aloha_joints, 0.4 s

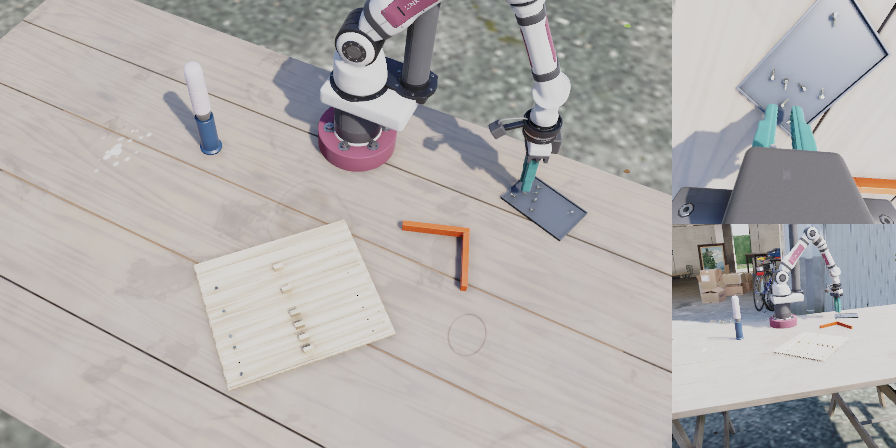R joints -96 35 118 -12 27 -18, -32 366 40, 3 7 -100, 93 37 5, 14. Camera 862 392 1091, -49 -25 -83, -46 89 0
[-1.679, 0.611, 2.064, -0.202, 0.465, -0.309, 0.17]

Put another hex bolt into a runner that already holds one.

[-1.705, 0.598, 2.124, -0.302, 0.361, 0.382, 0.21]
